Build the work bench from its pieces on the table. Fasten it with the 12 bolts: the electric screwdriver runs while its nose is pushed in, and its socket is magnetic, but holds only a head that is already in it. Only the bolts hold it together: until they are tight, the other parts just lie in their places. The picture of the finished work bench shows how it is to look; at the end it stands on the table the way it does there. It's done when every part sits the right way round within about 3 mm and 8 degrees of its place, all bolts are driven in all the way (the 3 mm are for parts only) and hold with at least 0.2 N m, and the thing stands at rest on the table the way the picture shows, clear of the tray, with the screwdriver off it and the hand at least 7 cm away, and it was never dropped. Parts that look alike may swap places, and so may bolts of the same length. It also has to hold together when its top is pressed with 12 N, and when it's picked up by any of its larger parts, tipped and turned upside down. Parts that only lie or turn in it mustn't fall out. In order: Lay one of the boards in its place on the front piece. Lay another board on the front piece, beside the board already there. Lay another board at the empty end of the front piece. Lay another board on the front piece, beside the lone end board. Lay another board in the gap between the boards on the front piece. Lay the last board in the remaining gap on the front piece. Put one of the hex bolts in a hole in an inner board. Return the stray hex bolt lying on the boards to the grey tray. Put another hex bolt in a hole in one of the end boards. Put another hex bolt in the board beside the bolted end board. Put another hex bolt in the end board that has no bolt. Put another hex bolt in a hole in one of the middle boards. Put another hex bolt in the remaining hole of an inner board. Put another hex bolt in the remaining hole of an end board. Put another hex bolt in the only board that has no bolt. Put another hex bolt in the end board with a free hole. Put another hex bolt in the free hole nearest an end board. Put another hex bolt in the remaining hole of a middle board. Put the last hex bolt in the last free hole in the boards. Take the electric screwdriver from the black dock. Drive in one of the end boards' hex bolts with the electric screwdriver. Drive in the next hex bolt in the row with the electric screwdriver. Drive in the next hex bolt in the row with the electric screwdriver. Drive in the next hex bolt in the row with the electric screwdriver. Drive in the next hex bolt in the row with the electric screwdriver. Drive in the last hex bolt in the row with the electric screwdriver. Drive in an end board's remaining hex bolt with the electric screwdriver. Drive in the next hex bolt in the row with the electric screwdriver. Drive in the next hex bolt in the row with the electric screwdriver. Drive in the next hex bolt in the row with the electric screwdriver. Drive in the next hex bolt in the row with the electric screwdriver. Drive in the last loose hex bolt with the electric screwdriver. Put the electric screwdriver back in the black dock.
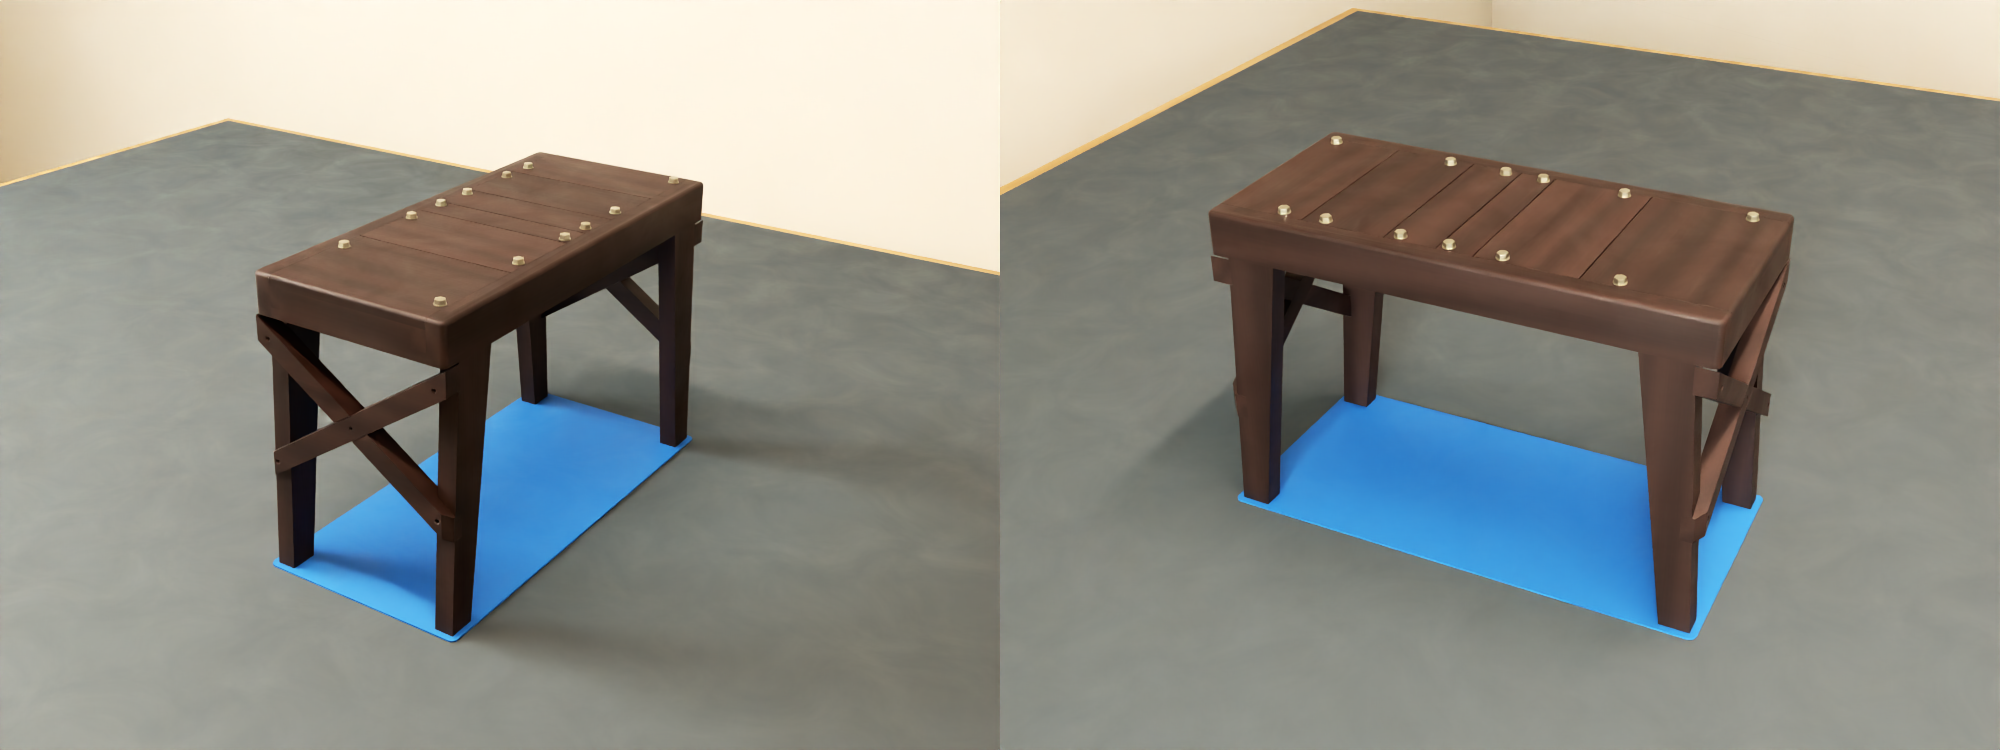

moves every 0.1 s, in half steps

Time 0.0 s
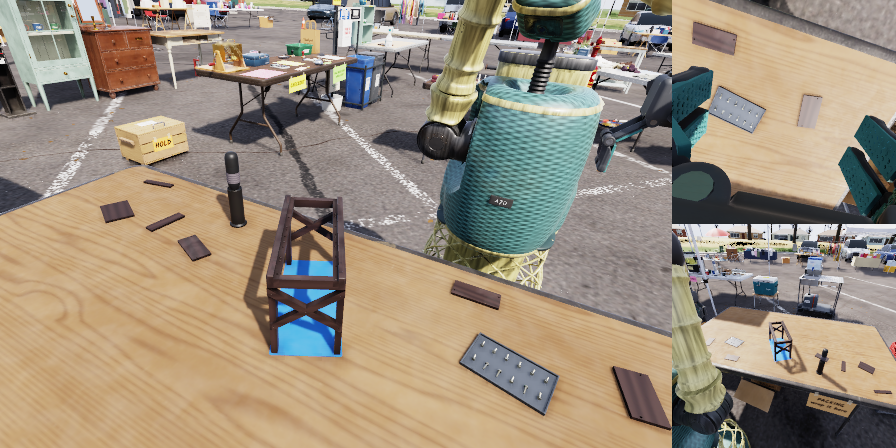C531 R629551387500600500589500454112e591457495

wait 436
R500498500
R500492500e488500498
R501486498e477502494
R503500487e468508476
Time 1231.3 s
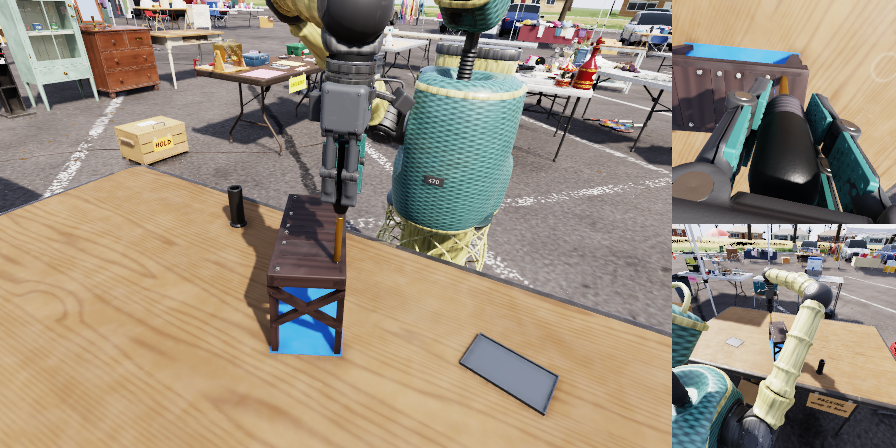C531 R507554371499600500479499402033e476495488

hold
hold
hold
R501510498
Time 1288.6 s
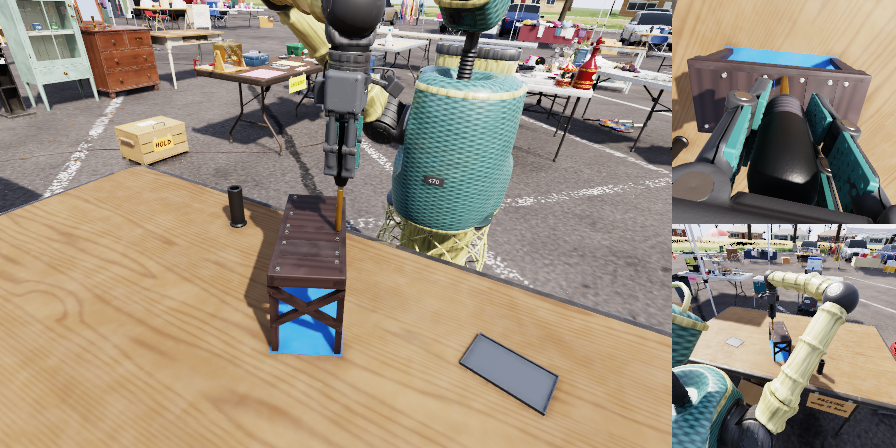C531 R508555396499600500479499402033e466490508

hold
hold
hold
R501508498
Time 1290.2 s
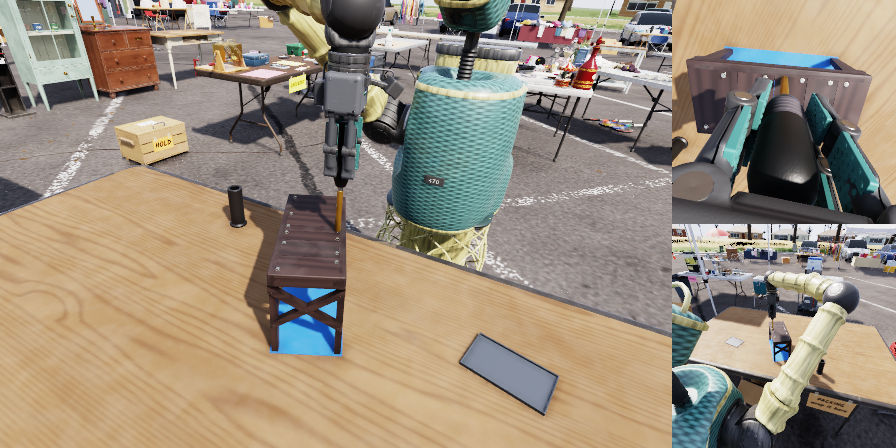C531 R508555396499600499479499402033e466490509

R501508498
hold
R501510498
hold
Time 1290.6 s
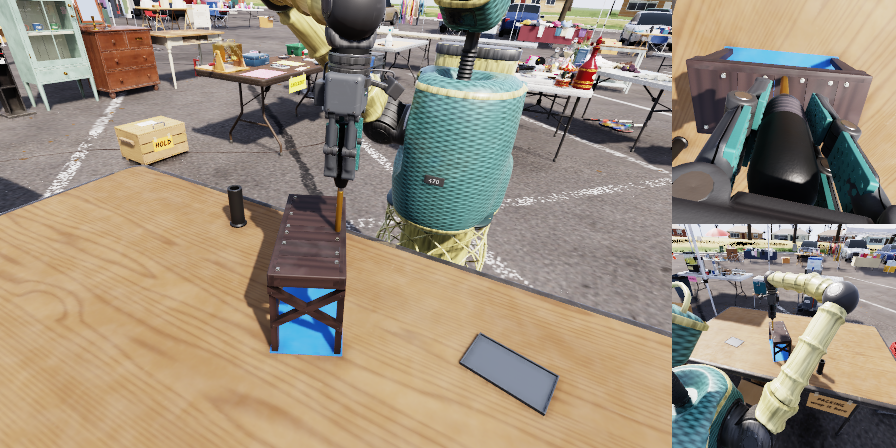C531 R508555396499600500479499402033e466490508

hold
hold
hold
hold
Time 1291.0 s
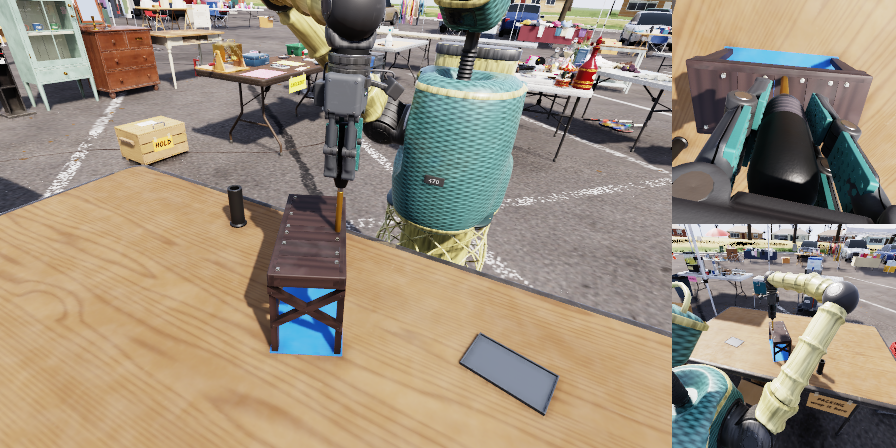C531 R508555396499600500479499402033e466490508

hold
R501508498
hold
hold
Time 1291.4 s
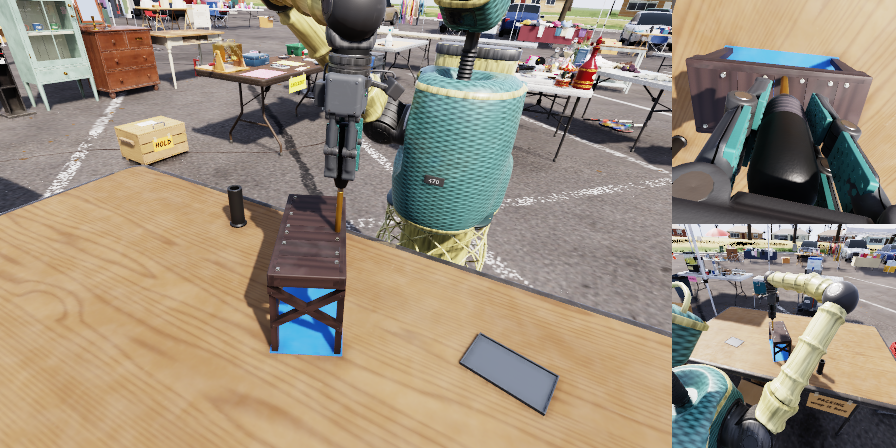C531 R508556396499600500480500402033e466490508

hold
R500510500
hold
hold
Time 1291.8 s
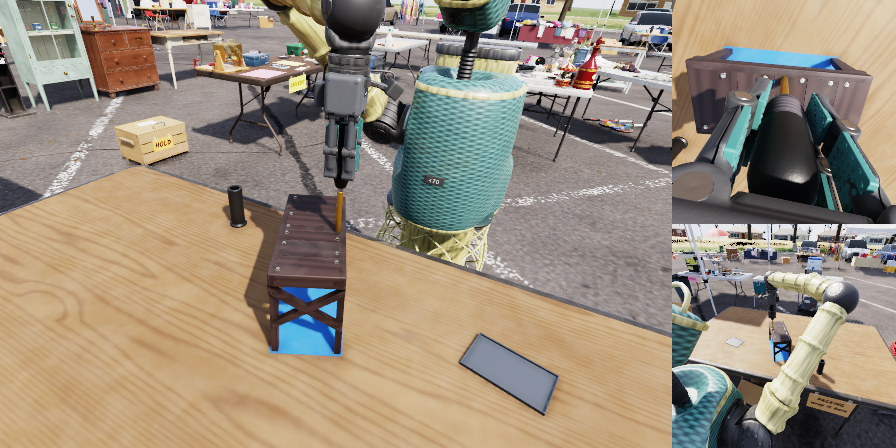C531 R508556396499600499479499402033e466490508

hold
hold
hold
hold
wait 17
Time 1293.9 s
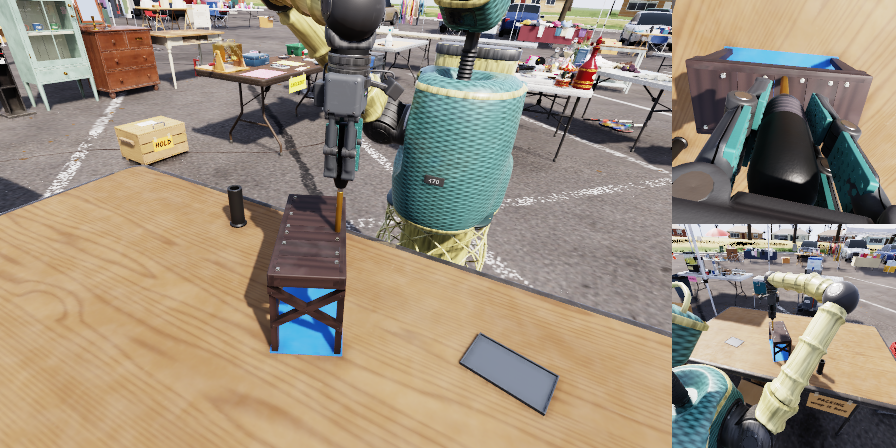C531 R508556396499600499479499402033e466490508

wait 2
R500506500
R500500500e494506498
R500492500
R500486500
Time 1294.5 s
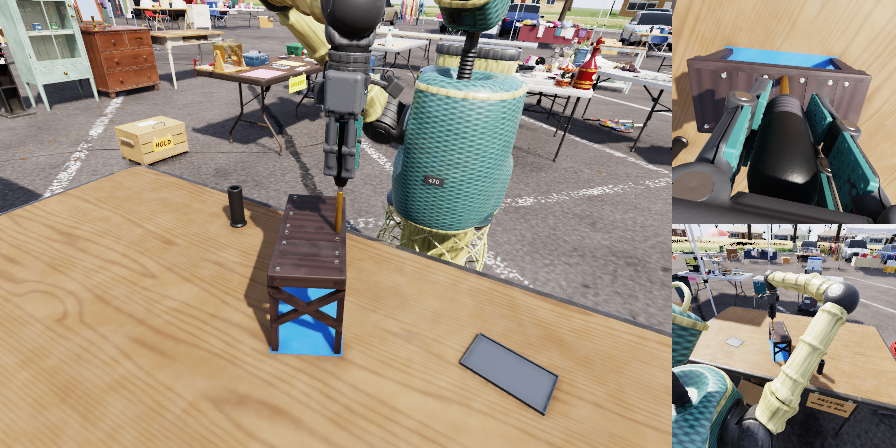C531 R507555396499600500479499402033e466490508

R502478501
R503466503
R503470515
R500484534e488496529
